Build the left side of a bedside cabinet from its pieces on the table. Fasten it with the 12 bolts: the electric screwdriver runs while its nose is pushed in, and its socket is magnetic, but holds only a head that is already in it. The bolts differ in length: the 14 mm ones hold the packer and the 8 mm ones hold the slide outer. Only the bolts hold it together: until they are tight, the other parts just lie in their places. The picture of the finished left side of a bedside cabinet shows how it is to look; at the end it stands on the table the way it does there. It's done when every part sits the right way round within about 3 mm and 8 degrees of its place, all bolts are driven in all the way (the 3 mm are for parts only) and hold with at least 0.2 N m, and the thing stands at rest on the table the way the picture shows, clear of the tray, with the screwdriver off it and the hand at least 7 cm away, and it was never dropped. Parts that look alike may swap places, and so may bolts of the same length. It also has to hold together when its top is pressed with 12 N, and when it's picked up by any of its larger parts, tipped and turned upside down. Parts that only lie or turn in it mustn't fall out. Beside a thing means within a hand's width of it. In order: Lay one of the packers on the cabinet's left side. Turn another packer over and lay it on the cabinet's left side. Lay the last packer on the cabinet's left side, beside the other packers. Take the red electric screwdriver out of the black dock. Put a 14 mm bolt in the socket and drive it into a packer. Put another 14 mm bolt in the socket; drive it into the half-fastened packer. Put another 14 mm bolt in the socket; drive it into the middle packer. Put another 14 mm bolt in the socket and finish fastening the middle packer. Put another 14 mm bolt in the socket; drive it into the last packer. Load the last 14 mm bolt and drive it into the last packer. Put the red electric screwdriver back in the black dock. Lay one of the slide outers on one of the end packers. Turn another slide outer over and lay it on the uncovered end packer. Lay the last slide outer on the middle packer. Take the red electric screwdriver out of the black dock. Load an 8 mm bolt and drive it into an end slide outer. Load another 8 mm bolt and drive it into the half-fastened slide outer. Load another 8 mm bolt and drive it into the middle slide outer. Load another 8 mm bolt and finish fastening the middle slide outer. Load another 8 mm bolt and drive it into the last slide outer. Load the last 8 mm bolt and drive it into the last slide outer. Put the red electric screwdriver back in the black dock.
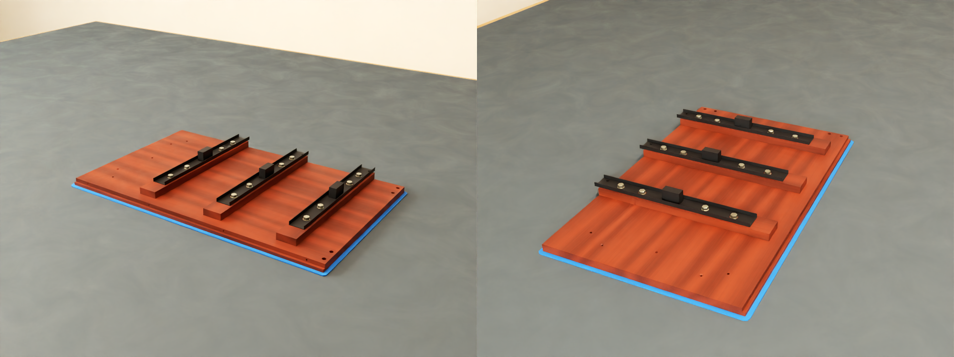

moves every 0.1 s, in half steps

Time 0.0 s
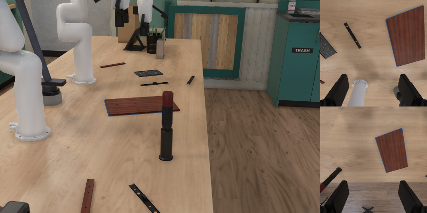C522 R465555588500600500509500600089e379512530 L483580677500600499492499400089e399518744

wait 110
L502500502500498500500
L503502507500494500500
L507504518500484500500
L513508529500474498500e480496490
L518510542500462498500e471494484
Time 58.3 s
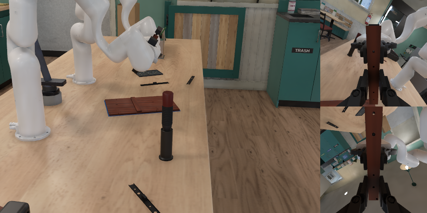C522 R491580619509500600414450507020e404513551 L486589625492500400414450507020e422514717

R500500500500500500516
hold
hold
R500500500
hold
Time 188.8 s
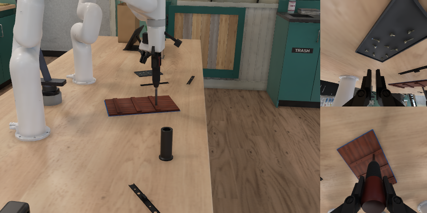C522 R498600617502600500478500402034e410515559 L476632755468585458584505446008e426518731

hold
hold
R498510500
hold
hold
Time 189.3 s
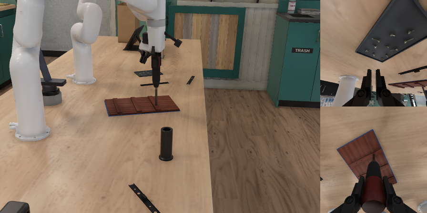C522 R498600617502600500478500402034e410515559 L476632755468585458584505446008e426518731

R498510500
hold
hold
R498510498
hold
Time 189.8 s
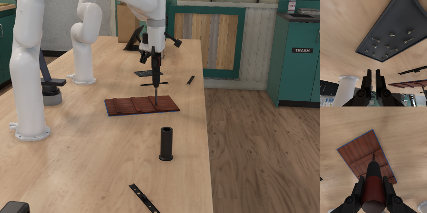C522 R498600617502600500478500402034e410515559 L476632755468585458584505446008e426518731

hold
R498510500
hold
hold
R498510500
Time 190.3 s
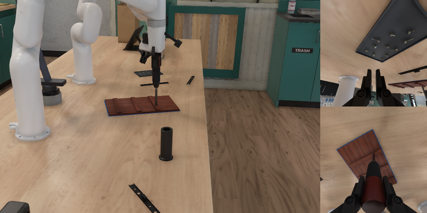C522 R498600617502600500478500402034e410516559 L476632755468585458584505446008e426518731

hold
hold
hold
hold
R498510500
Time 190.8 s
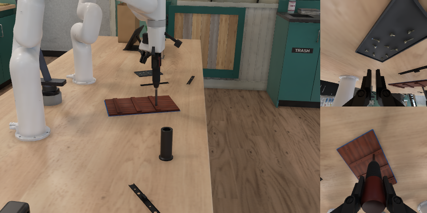C522 R498600617502600500478500402034e410516559 L476632755468585458584505446008e426518731

hold
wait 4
R498500498
R496464497
R496434497
R500440500
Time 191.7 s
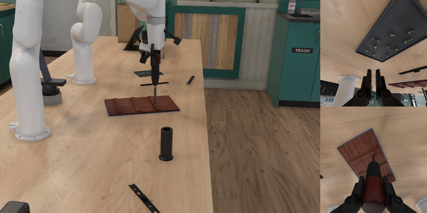C522 R497596616500600500478500402034e408515559 L476632755468585458584505446008e426518731

hold
hold
R502494500
hold
hold
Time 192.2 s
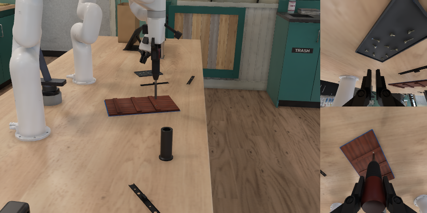C522 R497591616501600500478500402034e408515558 L476632755468585458584505446008e426518731

hold
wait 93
L496504497500498498500
L495512493500496498500
L490522488500492500500
L489532484500490500500
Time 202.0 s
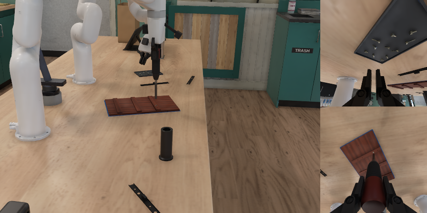C522 R497591616501600500478500402034e408515558 L476634754470585457585504448008e425518731

L484540478500488500500
L484540478500488498500
L486536481500490498500
L490530488500492500500
L495522493
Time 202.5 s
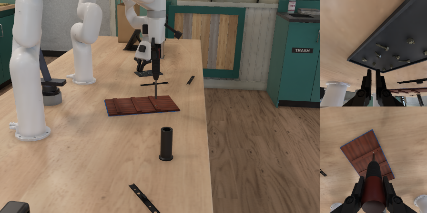C522 R497591616501600500478500402034e408515558 L472644749474585454590504456008e426518731

L496516497
L500508500
L500504500
hold
L500502500
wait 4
